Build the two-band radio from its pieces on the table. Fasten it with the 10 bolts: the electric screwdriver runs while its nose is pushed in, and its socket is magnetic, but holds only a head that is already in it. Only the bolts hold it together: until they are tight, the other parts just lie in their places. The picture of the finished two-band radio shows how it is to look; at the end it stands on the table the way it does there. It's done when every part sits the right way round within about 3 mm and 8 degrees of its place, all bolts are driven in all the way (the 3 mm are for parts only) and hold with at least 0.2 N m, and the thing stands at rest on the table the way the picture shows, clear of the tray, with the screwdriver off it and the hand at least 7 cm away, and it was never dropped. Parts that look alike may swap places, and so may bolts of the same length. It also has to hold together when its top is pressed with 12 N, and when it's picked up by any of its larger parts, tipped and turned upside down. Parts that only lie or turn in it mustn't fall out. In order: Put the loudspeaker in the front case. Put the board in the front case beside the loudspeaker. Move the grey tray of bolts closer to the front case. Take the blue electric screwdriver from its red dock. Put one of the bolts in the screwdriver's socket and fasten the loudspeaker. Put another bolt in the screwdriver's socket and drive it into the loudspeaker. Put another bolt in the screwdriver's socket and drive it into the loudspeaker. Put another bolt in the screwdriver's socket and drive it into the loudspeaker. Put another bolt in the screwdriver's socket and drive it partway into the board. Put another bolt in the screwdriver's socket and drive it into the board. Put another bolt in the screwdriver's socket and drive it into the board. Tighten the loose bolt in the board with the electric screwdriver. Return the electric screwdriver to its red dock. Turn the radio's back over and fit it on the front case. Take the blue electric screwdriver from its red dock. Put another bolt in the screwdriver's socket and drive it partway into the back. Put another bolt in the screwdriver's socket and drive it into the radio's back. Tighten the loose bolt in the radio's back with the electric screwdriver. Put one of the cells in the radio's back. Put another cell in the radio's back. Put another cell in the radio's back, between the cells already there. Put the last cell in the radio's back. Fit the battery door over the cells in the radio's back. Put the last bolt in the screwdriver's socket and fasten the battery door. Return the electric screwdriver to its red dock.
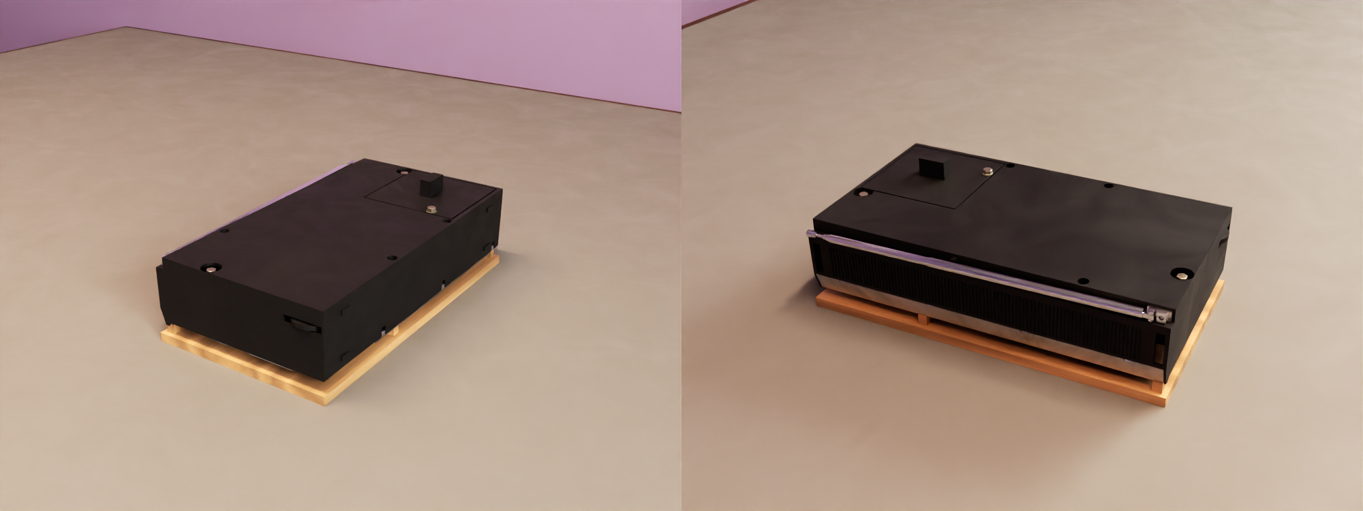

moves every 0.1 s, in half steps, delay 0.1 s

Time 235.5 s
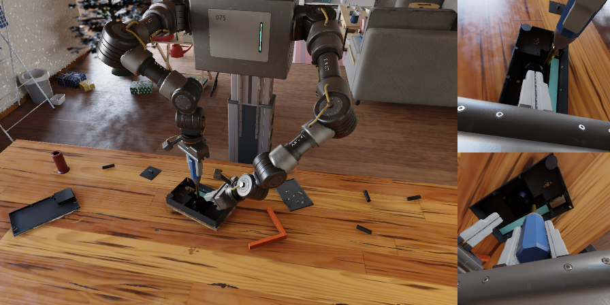C538 R465685461500600500433500574034e418580476 L474702446433561541552500585001e567619442

L467528519
L478524514
L487518507
R500508500 L494514502
L498514501
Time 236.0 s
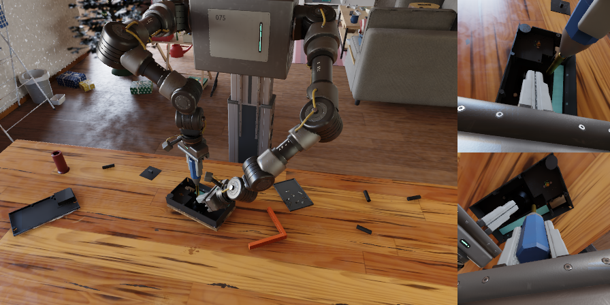C538 R465685461500600500433500574034e419580476 L467708450433561541552500585001e560625445

L500512500
R498508501 L500512500
L499510498
R498508501 L499508498
R498508501 L502508499499500498500
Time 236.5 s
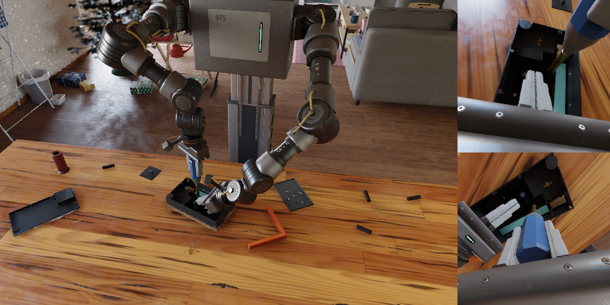C538 R465686461500600500433500574034e419580476 L467711450432561541552500585001e559626446

hold
hold
hold
hold
hold
